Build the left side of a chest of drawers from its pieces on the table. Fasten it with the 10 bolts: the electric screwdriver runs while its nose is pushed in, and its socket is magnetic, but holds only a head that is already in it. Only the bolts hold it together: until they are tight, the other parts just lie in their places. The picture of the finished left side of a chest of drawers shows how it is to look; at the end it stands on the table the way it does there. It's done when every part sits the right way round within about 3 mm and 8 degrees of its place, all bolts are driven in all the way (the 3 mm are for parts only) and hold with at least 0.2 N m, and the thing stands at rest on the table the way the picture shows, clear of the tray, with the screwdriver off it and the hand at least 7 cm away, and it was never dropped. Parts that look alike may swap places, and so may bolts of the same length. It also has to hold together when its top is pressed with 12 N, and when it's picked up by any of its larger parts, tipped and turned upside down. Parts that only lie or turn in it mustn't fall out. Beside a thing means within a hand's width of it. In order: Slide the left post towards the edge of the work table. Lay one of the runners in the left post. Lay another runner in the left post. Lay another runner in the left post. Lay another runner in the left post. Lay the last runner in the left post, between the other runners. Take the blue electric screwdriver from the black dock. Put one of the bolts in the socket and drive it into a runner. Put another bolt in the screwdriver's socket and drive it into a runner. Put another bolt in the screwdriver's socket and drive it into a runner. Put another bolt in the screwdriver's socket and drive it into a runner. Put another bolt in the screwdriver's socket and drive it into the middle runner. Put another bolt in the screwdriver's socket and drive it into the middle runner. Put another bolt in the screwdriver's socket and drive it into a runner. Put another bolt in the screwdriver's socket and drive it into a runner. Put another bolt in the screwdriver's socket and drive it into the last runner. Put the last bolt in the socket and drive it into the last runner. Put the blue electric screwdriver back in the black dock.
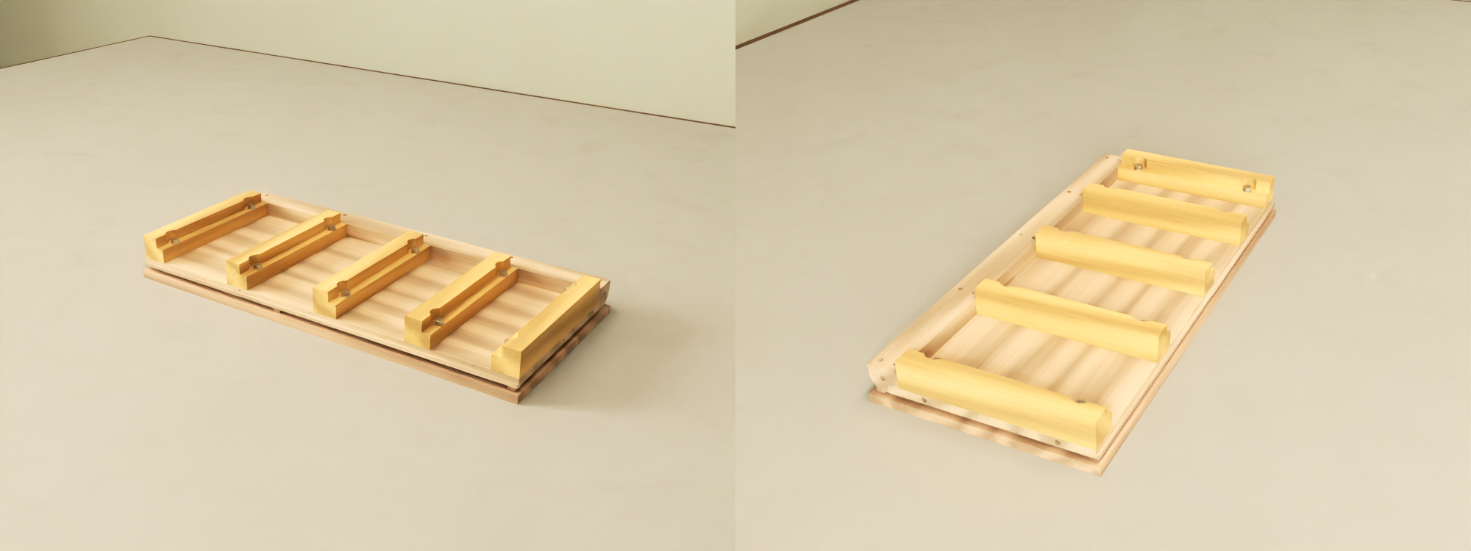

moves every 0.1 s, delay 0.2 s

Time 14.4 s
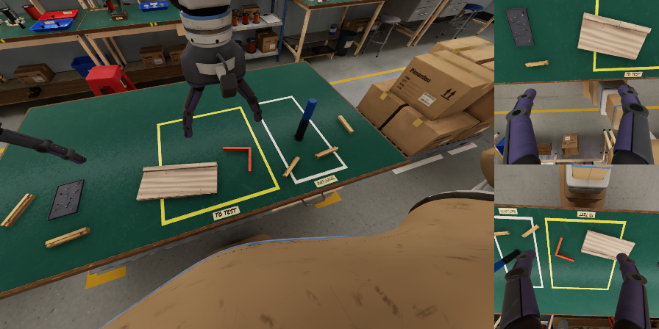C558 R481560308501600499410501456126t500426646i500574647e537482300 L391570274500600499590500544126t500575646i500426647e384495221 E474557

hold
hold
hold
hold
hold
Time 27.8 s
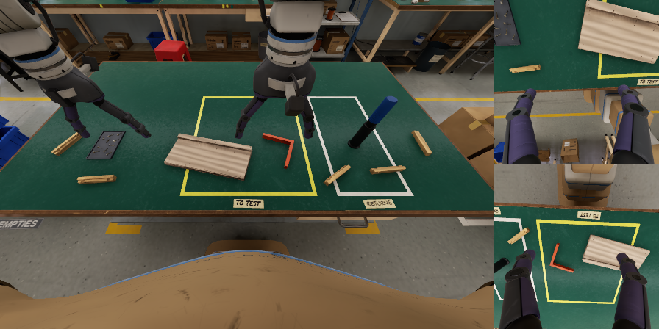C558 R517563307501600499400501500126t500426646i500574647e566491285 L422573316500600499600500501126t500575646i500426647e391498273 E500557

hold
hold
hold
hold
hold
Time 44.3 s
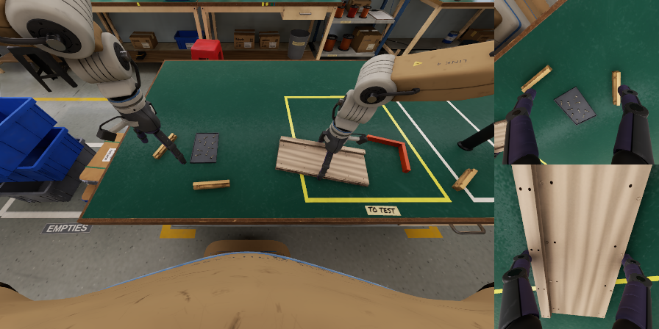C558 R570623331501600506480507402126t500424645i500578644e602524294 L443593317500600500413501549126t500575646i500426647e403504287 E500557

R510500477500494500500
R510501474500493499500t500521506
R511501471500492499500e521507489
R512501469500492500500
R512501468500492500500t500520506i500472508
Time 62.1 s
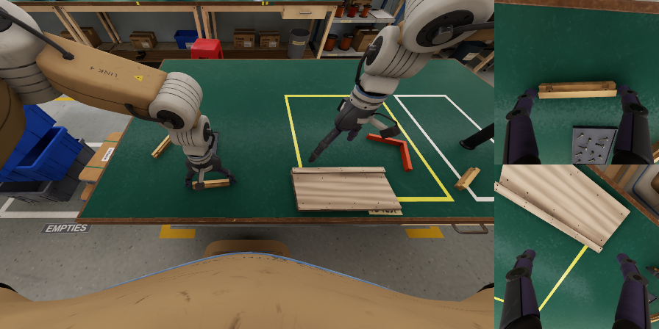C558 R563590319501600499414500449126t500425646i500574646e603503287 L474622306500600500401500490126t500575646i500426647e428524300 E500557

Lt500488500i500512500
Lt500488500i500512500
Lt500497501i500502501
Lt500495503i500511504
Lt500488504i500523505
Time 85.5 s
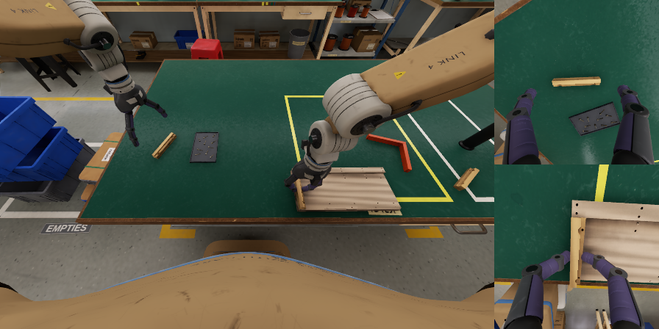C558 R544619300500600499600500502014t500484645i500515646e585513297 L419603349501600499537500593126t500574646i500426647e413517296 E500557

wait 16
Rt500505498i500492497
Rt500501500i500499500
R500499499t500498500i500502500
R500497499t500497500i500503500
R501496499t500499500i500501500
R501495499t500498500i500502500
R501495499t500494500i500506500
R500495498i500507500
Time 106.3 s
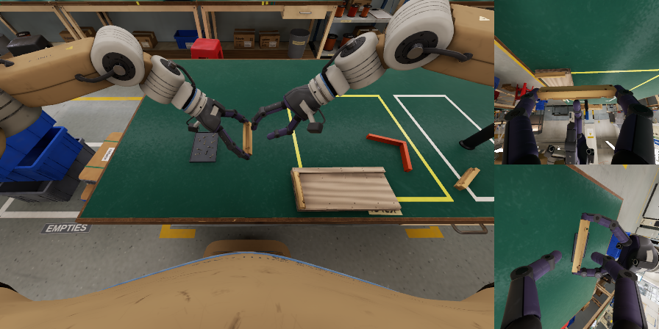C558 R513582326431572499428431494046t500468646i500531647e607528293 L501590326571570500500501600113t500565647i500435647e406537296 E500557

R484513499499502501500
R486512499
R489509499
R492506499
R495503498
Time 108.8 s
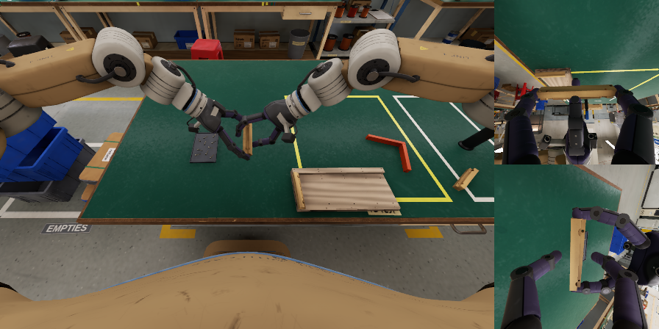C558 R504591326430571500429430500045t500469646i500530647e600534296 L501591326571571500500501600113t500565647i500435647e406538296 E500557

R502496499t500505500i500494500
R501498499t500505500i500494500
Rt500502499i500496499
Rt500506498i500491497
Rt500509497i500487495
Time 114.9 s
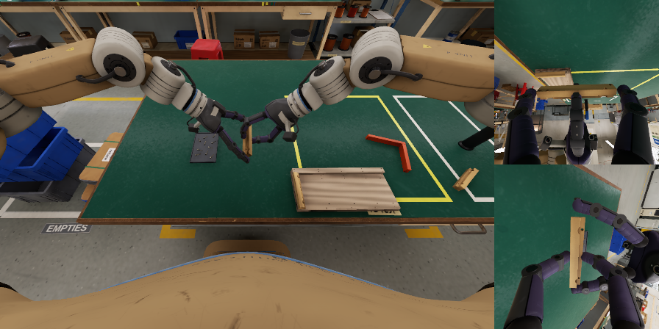C558 R505590327430571500429430500014t500484645i500514645e601533296 L501591326571571500500501600126t500574646i500426647e406537296 E500557

R507493498501498500500 L481486497498498502500
R510493497504495499500 L474486496496495505500
R513494496507492497500 L467487496492492509500
R515496494511488496500 L463492495489488513500
R516499493514483495500 L461498493488484516500
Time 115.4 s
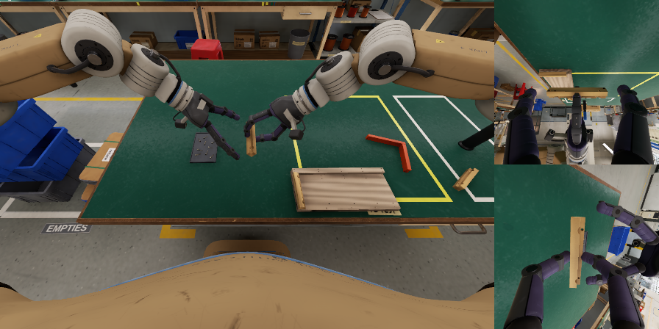C558 R509587326431572499428431494014t500484645i500514645e604531294 L491585325567574500494506600126t500574646i500426647e399532293 E500557

R516502492516480494500 L460504492487480518500
R516504491517478493500 L461508492487478519500e502478497
R517505490518476493500e501487497 L460508492489477520500e504470495
R517505490517475493500 L459507492490476520500e507468495
R517504490517475493500 L460506491492475520500e509469495
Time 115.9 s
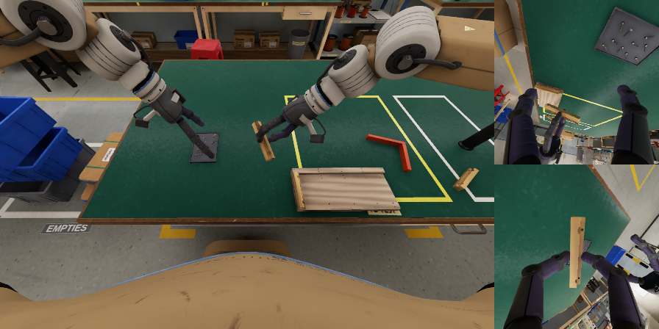C558 R518588322439579498432446451014t500484645i500514645e607524292 L469586322542591500456520588126t500574646i500426647e397520290 E500557

R517505490516474493500 L462507492494476519500e512471495
R516505490515474493500 L467507493496479517500e514475496
R516506490515474493500 L473506495498483514500e513483498
R517506489514474493500 L481503496499488510500
R517505489514473493500 L487502496500492507500e508494501
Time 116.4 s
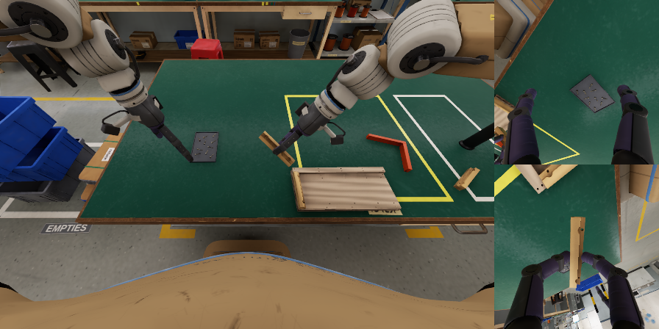C558 R527591317451587497461475411014t500484645i500514645e608518290 L448590318510600500419508558126t500574646i500426647e401506286 E500557

R516505489513473493500 L493501497500496504500
R516505489512473493500
R516505490511473493500
R517505490510472493500
R517504489510471493500e497489498
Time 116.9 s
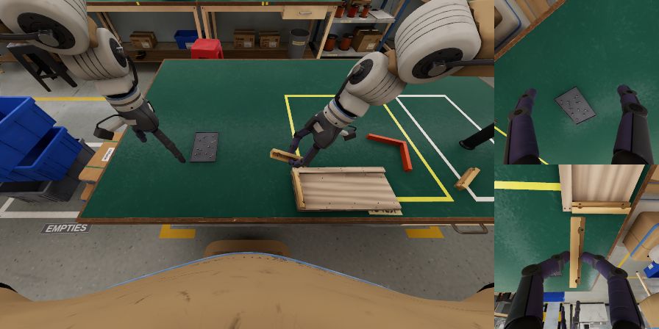C558 R536595312463593497509501400014t500484645i500514645e609513288 L443591317501600500413501549126t500574646i500426647e403504286 E500557

R516504489509472493500
R517505490508471493500
R517506490507471493500
R517506490507471493500
R517506489507470493500
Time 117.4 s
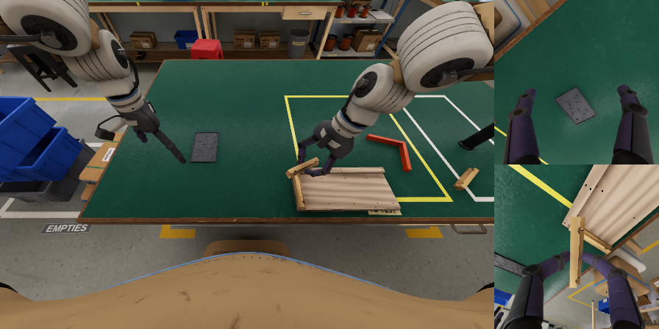C558 R546599307477597497560512421014t500484645i500514645e608510287 L443592317501600500413501549126t500574646i500426647e403504287 E500557

R517505489506471493500e496493499
R517505489504470492500
R516507490503472493500
R515509491503474494500
R514511492502478495500
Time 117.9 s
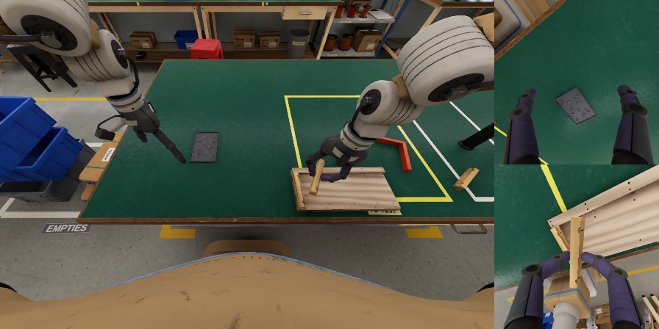C558 R556603301491600499594508467014t500484645i500514645e607507287 L443592317501600500413501549126t500574646i500426647e403504287 E500557

R511513494501483495500
R507515496501488497500
R503514497500493498500
R501511498500497499500
R501508499
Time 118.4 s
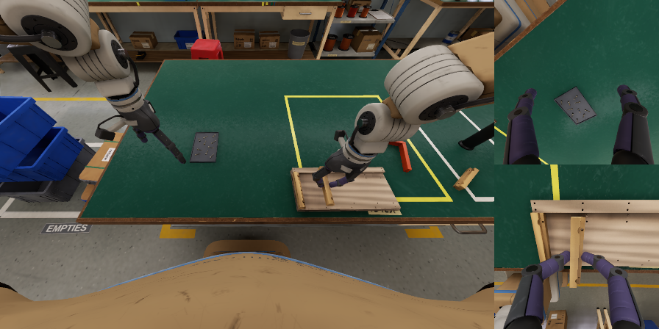C558 R562611298499600500600501500014t500484645i500514645e605511289 L443592317501600500413501549126t500574646i500426647e403504287 E500557

R500504498
R500501499
R500499499
hold
hold
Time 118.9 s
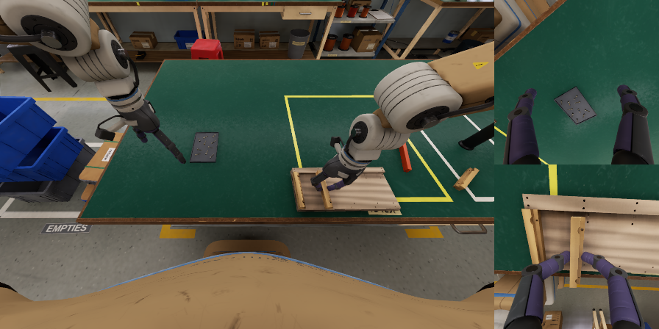C558 R562614298499600500600501501014t500484645i500514645e605513290 L443592317501600500413501549126t500574646i500426647e403504287 E500557

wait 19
R500499499
R501500499
R502502500
R504505501e506510500
R506506502
R505506502
R503505502
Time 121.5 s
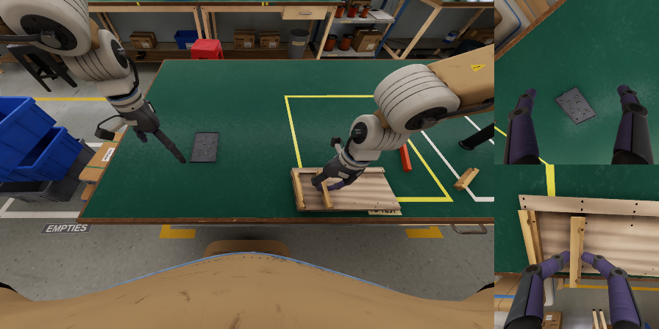C558 R563615299499600499600501501014t500484645i500514645e607515290 L443591317501600500413501549126t500574646i500426647e403504286 E500557

R501504501
R500502500
R500501499
R500501499
hold
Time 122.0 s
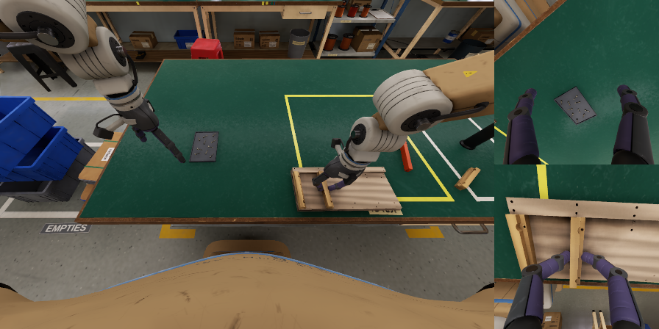C558 R564618300499600500600501501014t500484645i500514645e607517290 L443591317501600500413501549126t500574646i500426647e403504286 E500557

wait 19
Rt500506498i500490497
Rt500502499i500496499
Rt500499500i500501500
R500498499t500497500i500502500
R500497499t500499500i500500499
R500496499t500498500i500502500
R500495498t500496500i500505500
R500494498t500494501i500507501
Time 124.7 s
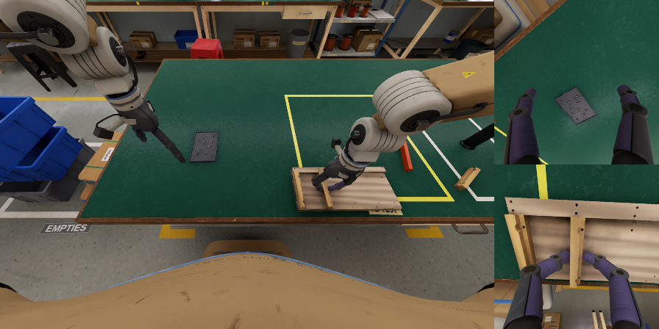C558 R564618300499600500600501501018t500482645i500516645e607516290 L443591317501600500413501549126t500574646i500426647e403504286 E500557

R500494499
R500495499t500495500i500505500
R500496499t500497500i500504501
hold
hold
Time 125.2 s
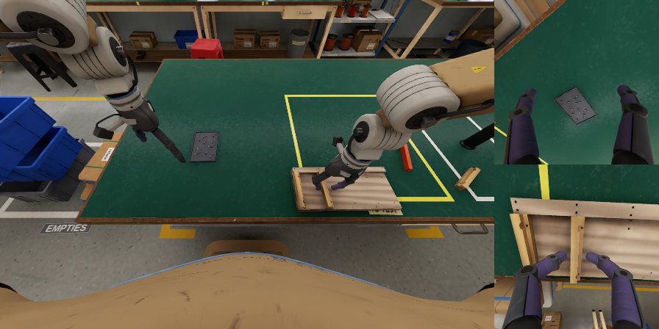C558 R565615300499600500600501501033t500475646i500524646e608515289 L443591317501600500413501549126t500574646i500426647e403504286 E500557

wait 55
R500498499
R501495499
R501491499t500496500i500504500
R499487500500504501500
R498485501500508501500t500496500
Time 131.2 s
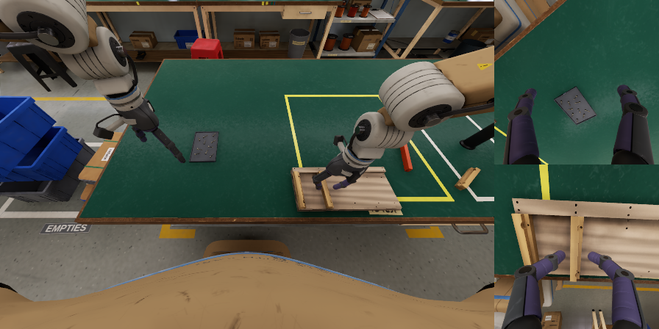C558 R565614300499600500600501501037t500473646i500527647e608514289 L443591317501600500413501549126t500574646i500426647e403504286 E500557

R496485503500514500500t500491500i500509500
R494485505499520499500t500496500i500504500
R493488506499527499500t500486500i500514500
R492493507500532500500t500497500i500504500
R492495508501535500500t500487500i500514500
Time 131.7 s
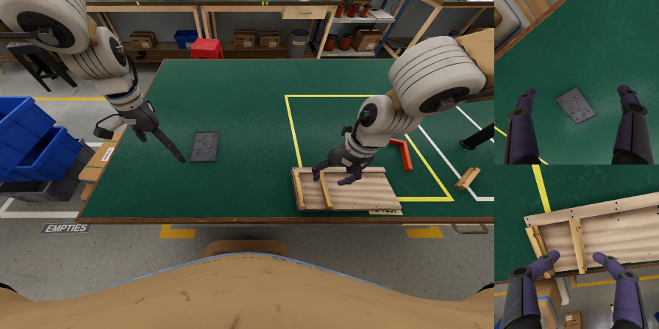C558 R562606302499600499595501470056t500463646i500536647e607510288 L443591317501600500413501549126t500574646i500426647e403504286 E500557

R492496508500535500500t500495500i500505499
R491497508500536500500t500485500i500515499
R491497508500539499500t500490500i500505499e488500507
R490496509500541499500t500485500i500515500
R489495510501542500500t500479499i500523500
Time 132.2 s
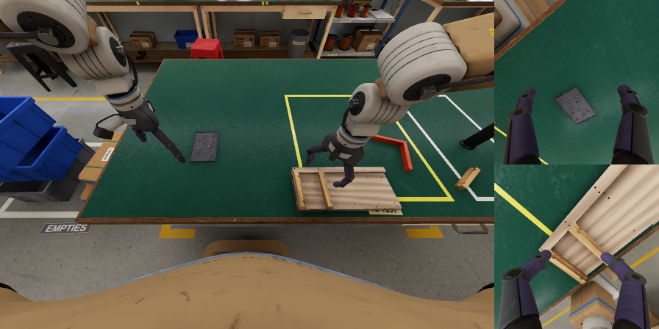C558 R558605307500600500555500416088t500446647i500551647e603511290 L443591317501600500413501549126t500574646i500426647e403504286 E500557

R490495510501543500500t500485500
R490495510500545500500t500493500
R491496508500545500500t500496500e490502505
R493496507501546500500t500498500
R494496507501546500500e492502503
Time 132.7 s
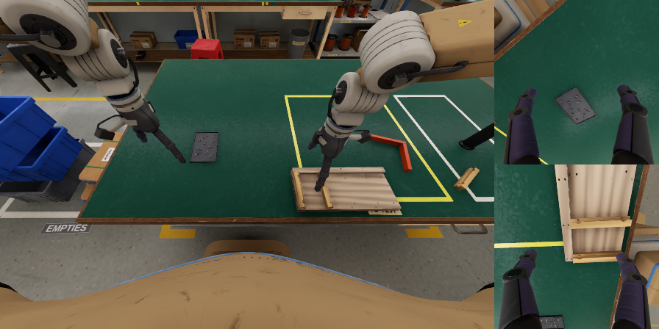C558 R552604314501600500475500403126t500427647i500574647e597513293 L443592317501600500413501549126t500574646i500426647e403504286 E500557

R494497506500545500500e491498502
R496498504500543500500
R497498502500542500500
R498498501500536500500e496501502
R499498501501530500500e495494500
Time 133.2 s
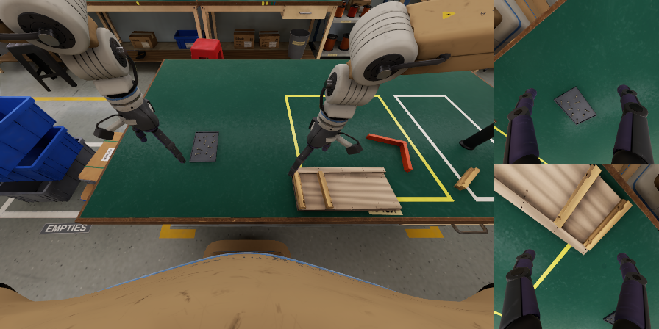C558 R550603317501600499412500453126t500425646i500574647e594513295 L443591317501600500413501549126t500574646i500426647e403504286 E500557

R499498501501521500500
R499499501500513500500
R500499500500506500500
hold
R500498499500500501500
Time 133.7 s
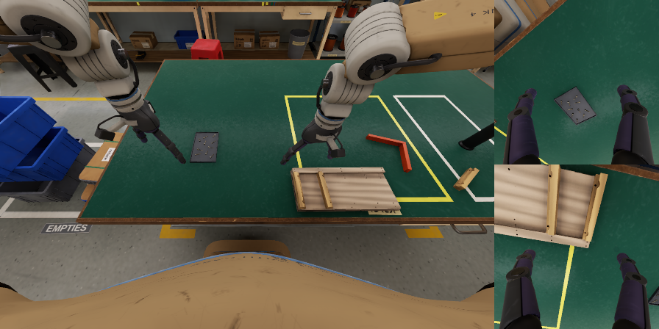C558 R549603318501600499401501487126t500425646i500574647e593512295 L443592317501600500413501549126t500574646i500426647e403504286 E500557

hold
R500499499500500500500
hold
hold
B500499500
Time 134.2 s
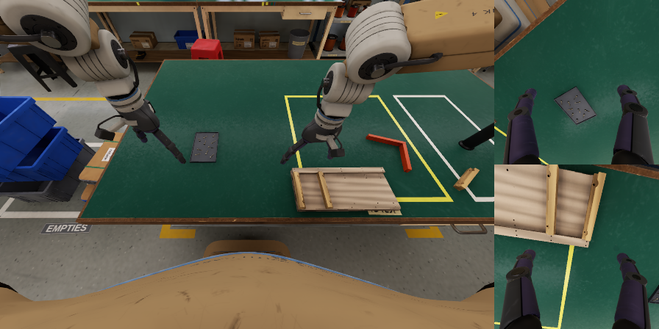C558 R549603318501600499401501487126t500425646i500574647e593512295 L443592317501600500413501549126t500574646i500426647e403504286 E500557

B500495500
B500489500
B500483500
B500477500
B500470500
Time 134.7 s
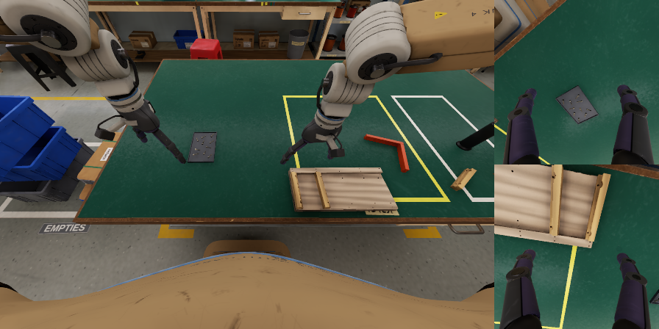C558 R549603318501600499401501487126t500425646i500574647e594512295 L444592317501600500413501549126t500574646i500426647e403504287 E500557

B500464500
B500459500
B500454500
B500451500
B500446500
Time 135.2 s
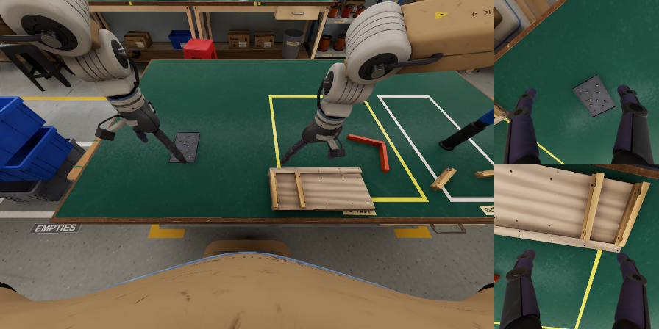C558 R549603318501600499401501487126t500425646i500574647e594512295 L444592317501600500413501549126t500574646i500426647e403504287 E500557

B500441500
B500436500
B500433500
B500432500
B501430500
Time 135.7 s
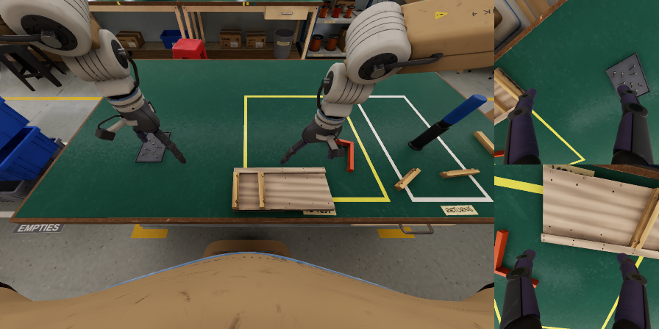C558 R549603318501600499401501487126t500425646i500574647e593513295 L444592317501600500413501549126t500574646i500426647e403504287 E500557

B501428500
B500428500
B500426500
B500427500
B500428500
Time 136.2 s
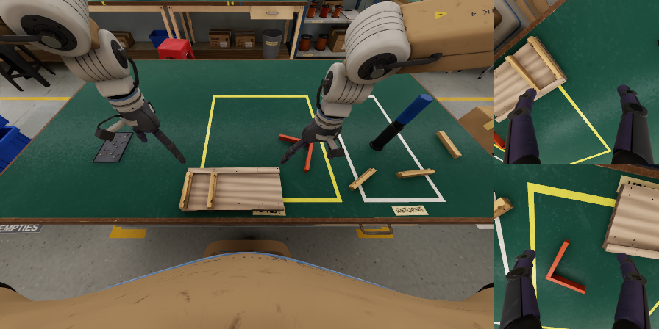C558 R549603318501600499401501487126t500425646i500574647e593512295 L443592317501600500413501549126t500574646i500426647e403504286 E500557

B500428500
B500431500
B500434500
B500435500
B500438500
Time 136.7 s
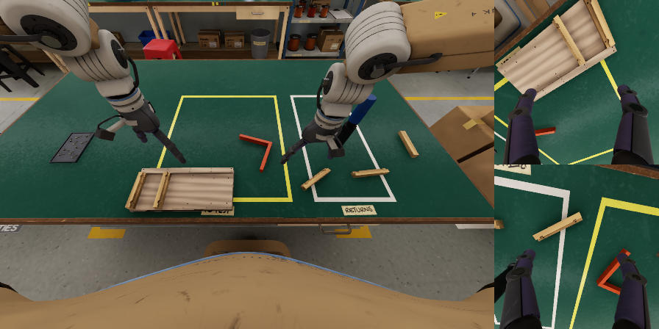C558 R549603318501600499401501487126t500425646i500574647e593513295 L443592317501600500413501549126t500574646i500426647e403504286 E500557

B500442500
B500448500
B500451500
B500457500
B500462500
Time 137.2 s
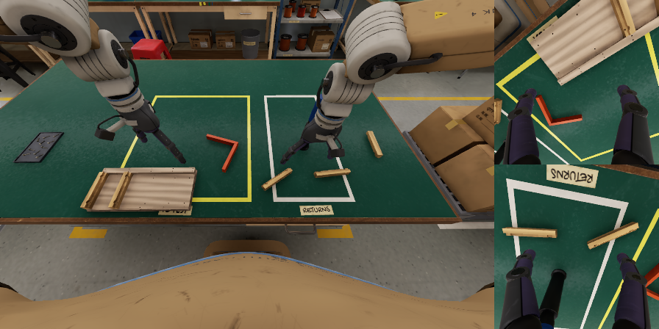C558 R549603318501600499401500487126t500425646i500574647e593513295 L443592317501600500413500549126t500574646i500426647e402504286 E500557

B500467500
B500473500
B500480500
B500485500
B500492500
